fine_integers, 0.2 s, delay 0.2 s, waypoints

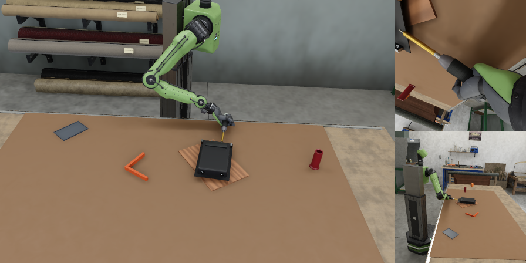R 367 -278 821, 98 14 14, 13 10 -99, 0, tips 35 63 103, 20 37 68, 5 37 68, -9 33 62. Base. Camera 719 -1875 1953, -27 75 -60, 93 37 4
36663,-27785,82129,-11108,10415,-10961,0,3481,6335,10317,2016,3734,6811,550,3661,6767,-907,3332,6196,0,0,0

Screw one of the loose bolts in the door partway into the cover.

36638,-27663,82562,-11148,10308,-10898,0,3394,6523,10220,2017,4436,5810,533,4568,5785,-1058,4105,5486,-1,-1,-3
